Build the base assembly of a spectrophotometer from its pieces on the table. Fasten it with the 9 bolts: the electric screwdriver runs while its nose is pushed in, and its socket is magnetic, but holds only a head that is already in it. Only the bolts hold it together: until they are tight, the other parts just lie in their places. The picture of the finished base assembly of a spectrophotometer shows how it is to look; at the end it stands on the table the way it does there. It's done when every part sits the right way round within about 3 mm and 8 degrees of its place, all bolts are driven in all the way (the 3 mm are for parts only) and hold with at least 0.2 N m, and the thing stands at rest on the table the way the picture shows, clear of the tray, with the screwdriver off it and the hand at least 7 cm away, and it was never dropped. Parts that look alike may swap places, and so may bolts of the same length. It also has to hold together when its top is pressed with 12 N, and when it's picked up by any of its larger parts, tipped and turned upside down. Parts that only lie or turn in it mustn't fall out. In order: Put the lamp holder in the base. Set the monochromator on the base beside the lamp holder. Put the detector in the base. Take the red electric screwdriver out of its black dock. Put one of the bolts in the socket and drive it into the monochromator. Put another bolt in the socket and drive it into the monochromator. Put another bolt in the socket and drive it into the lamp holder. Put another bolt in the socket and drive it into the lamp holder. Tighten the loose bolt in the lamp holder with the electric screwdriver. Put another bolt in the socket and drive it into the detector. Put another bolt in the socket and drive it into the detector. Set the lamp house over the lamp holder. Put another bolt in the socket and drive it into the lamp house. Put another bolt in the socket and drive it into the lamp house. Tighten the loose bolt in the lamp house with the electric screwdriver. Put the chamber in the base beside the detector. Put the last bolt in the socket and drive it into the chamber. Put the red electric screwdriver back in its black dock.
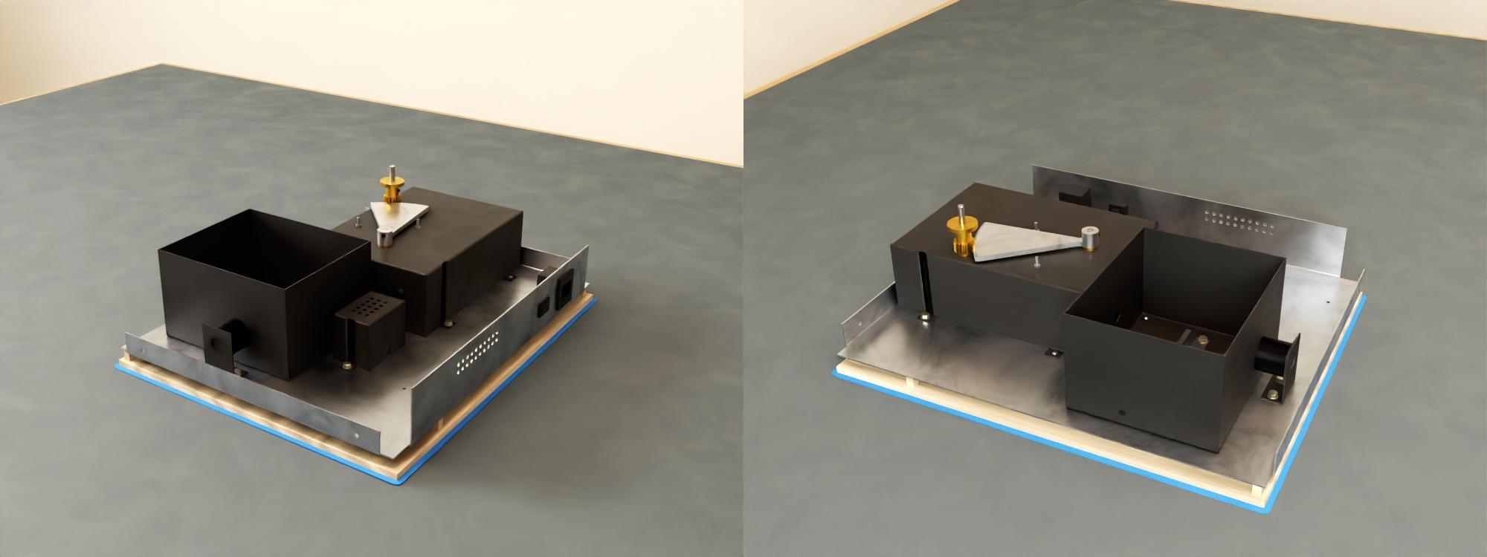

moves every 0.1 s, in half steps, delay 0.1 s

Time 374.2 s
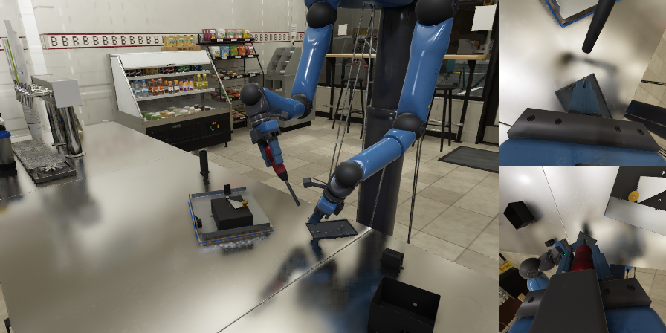C521 R517594495530590467446544572036e547562576 L545640489458580543550481584002e628569514

R513516498499500498500 L486490488505504541500
R506508498 L492494493503500525500
L497496500500500510500
hold
L500500500500500500500
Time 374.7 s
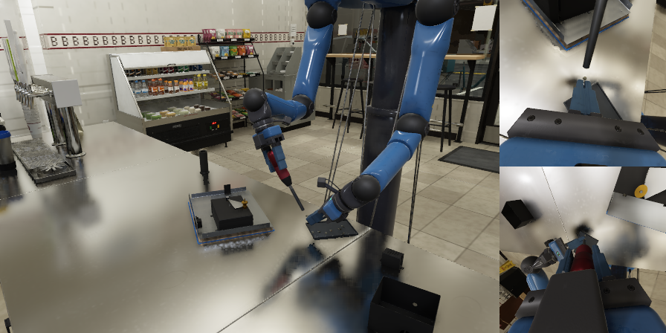C521 R519597495530589467446545572036e548562576 L543638487443568546555490583002e629569514

hold
hold
hold
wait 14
R501498502
R504502502
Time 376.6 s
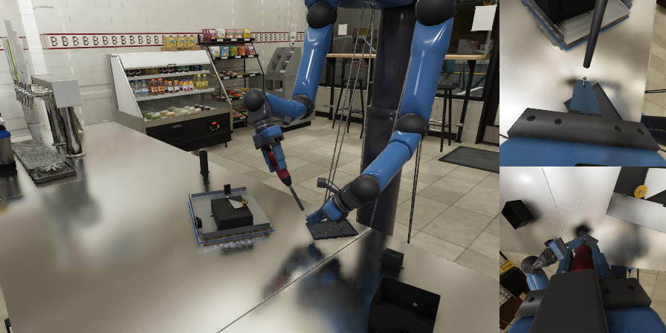C521 R519597495530589467446545572036e548562576 L543638487443568546555490583002e629569513

R506506501
R510512500
R512514499
R510512500
R506508501 L501498502
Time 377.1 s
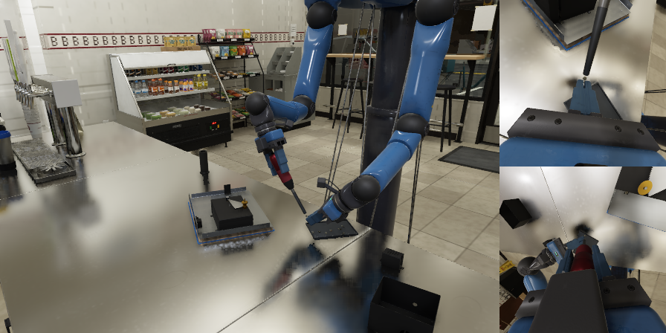C521 R521600494530589467446545572036e549563577 L543638487443568546555490583002e629569513

R503506500
R502502499
L500498500
hold
hold
hold
